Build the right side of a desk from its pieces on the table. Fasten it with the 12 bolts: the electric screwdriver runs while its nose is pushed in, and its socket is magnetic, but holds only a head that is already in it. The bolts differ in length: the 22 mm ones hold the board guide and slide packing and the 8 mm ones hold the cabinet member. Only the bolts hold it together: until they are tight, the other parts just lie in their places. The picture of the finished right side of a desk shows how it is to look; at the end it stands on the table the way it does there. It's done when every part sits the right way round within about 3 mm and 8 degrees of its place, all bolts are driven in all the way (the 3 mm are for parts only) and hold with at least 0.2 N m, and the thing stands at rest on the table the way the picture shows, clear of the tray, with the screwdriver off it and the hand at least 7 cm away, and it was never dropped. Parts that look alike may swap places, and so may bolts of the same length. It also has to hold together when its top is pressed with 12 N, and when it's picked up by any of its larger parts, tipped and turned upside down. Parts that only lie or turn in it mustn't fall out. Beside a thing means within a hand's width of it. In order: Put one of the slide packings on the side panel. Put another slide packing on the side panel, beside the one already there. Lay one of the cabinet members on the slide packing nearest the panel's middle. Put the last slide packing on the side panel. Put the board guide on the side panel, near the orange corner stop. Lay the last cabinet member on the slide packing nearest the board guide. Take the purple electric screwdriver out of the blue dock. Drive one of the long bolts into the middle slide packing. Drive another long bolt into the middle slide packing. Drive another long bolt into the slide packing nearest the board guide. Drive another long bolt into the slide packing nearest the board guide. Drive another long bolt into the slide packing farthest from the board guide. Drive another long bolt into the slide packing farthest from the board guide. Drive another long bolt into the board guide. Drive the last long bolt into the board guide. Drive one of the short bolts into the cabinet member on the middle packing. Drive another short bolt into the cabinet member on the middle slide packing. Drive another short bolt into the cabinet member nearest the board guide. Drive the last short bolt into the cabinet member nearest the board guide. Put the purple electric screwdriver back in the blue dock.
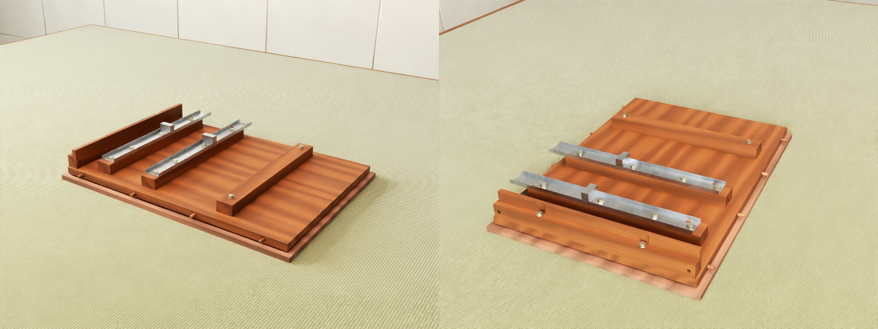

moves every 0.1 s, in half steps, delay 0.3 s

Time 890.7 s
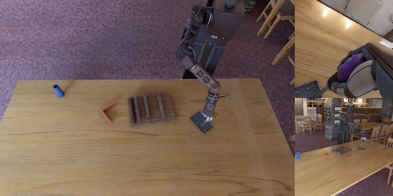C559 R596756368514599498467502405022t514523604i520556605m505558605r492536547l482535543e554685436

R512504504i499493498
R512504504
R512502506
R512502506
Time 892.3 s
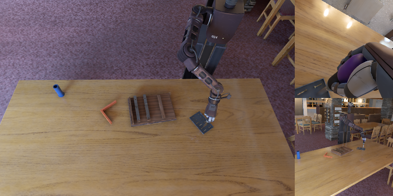C559 R601760370514599498467502405022t513523604i520556605m505558605r492536547l482535543e557688435

R502500502
R502502502
hold
R502496502
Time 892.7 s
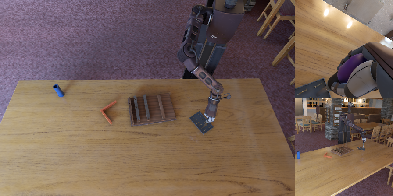C559 R601760370514599498467502405022t513523604i520556605m505558605r492536547l482535543e557689435

hold
hold
hold
hold
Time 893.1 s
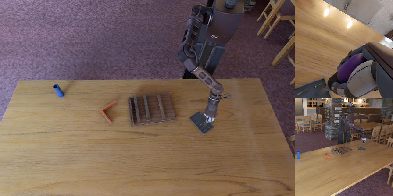C559 R601761370514599498467502405022t513522604i520556605m505558605r492536547l482535543e557689435

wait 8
R502498502
hold
hold
hold
hold
R500498500500492500500
R498498502498478500500
R496498502498466500500
R496498500500460500500
R496498500500458500500
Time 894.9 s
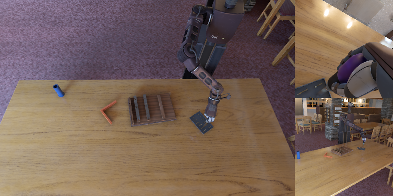C559 R601761370514599498471502404022t513522604i520556605m505558605r492536547l482535543e556689436

R496498502500458500500
R498498502500458500500e490486502
R498498502500460500500
R498498502500460500500
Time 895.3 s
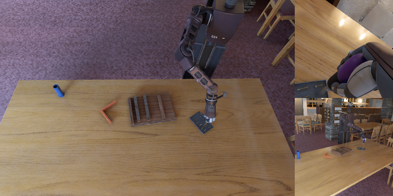C559 R600761370514599501497502400022t514522604i520556605m505558605r492536547l482535543e551688437

R496498502500460500500
R496498500500460500500
R498498500500458500500
R500498500500458502500t500515496
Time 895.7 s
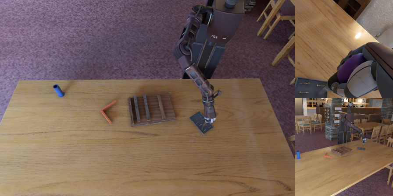C559 R599761370513599506528502404022t514523604i520556605m505558605r492536547l482535543e550686438

R500498502498458502500
R496498500498462500500
R496498494500470500500
R494498490500480500500
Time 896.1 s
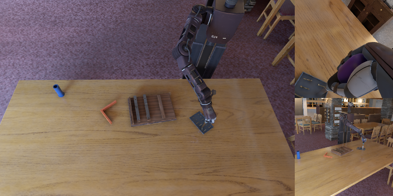C559 R599761370511599509550502413022t513522604i520555605m505558605r492536547l482535543e550691439

R494498486
R490498484
R490498482
R496498480
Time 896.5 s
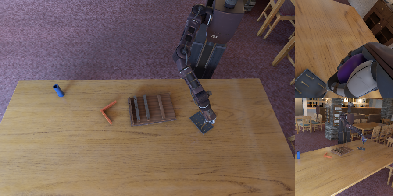C559 R597761368509599511565502424022t513522604i520555605m505558605r492536547l482535543e552696439

R506500480
R510500486
hold
hold
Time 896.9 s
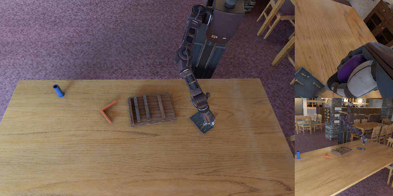C559 R595761365509599511565502424022t513522604i520555605m505558605r492536547l482535543e557697437

hold
hold
R502498500
hold
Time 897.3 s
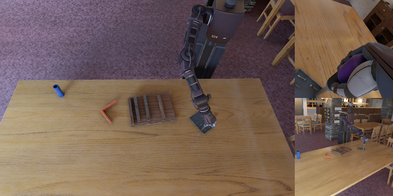C559 R596761363509599511565502424022t514522604i520555605m505558605r492536547l482535543e559698437

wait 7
Rt499515495
hold
hold
Ri499494498
hold
hold
hold
hold
hold
